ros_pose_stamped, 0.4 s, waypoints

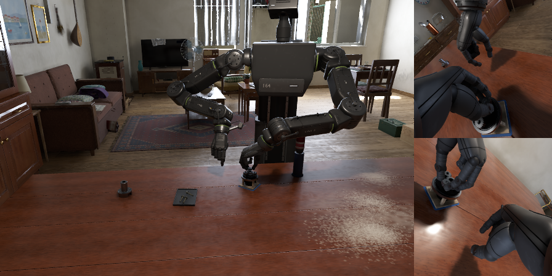R 367 -230 66, 0 0 -100, 100 0 0, 15, tips 12 20 104, 13 59 105, 6 37 62, -8 34 55, -18 33 50. L 414 -117 70, -12 -3 -99, 6 100 -3, 11, tips 13 -26 104, 20 -48 105, 5 -51 105, -8 -35 50, -18 -34 45. Base. Camera 1532 -79 582, -93 -17 -33, -18 98 -1
right_pose: {position: {x: 0.3671, y: -0.2298, z: 0.0656}, orientation: {x: -0.707, y: -0.708, z: 0.001, w: 0.001}}
right_gripper: {position: 0.0149}
right_thumb: {thumb_x: 0.0125, thumb_y: 0.0204, thumb_z: 0.1043}
right_index: {index_x: 0.0128, index_y: 0.0587, index_z: 0.1052}
right_middle: {middle_x: 0.0056, middle_y: 0.0370, middle_z: 0.0625}
right_ring: {ring_x: -0.0080, ring_y: 0.0336, ring_z: 0.0550}
right_little: {little_x: -0.0181, little_y: 0.0330, little_z: 0.0497}
left_pose: {position: {x: 0.4138, y: -0.1170, z: 0.0702}, orientation: {x: -0.033, y: -0.998, z: 0.015, w: 0.060}}
left_gripper: {position: 0.0109}
left_thumb: {thumb_x: 0.0127, thumb_y: -0.0259, thumb_z: 0.1042}
left_index: {index_x: 0.0200, index_y: -0.0482, index_z: 0.1055}
left_middle: {middle_x: 0.0049, middle_y: -0.0505, middle_z: 0.1052}
left_ring: {ring_x: -0.0082, ring_y: -0.0353, ring_z: 0.0501}
left_little: {little_x: -0.0177, little_y: -0.0343, little_z: 0.0454}
base: {forward: 0.0000, left: 0.0000, turn_left: 0.000}

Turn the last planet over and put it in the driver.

right_pose: {position: {x: 0.3672, y: -0.2299, z: 0.0654}, orientation: {x: -0.707, y: -0.708, z: 0.001, w: 0.001}}
right_gripper: {position: 0.0150}
right_thumb: {thumb_x: 0.0126, thumb_y: 0.0206, thumb_z: 0.1043}
right_index: {index_x: 0.0132, index_y: 0.0585, index_z: 0.1052}
right_middle: {middle_x: 0.0055, middle_y: 0.0362, middle_z: 0.0621}
right_little: {little_x: -0.0180, little_y: 0.0331, little_z: 0.0497}
left_pose: {position: {x: 0.4135, y: -0.1166, z: 0.0690}, orientation: {x: -0.081, y: -0.995, z: 0.018, w: 0.061}}
left_gripper: {position: 0.0031}
left_thumb: {thumb_x: 0.0130, thumb_y: -0.0306, thumb_z: 0.1031}
left_index: {index_x: 0.0193, index_y: -0.0455, index_z: 0.1046}
left_middle: {middle_x: 0.0056, middle_y: -0.0478, middle_z: 0.1042}
left_ring: {ring_x: -0.0083, ring_y: -0.0347, ring_z: 0.0497}
left_little: {little_x: -0.0172, little_y: -0.0335, little_z: 0.0452}
base: {forward: 0.0001, left: -0.0001, turn_left: 0.000}
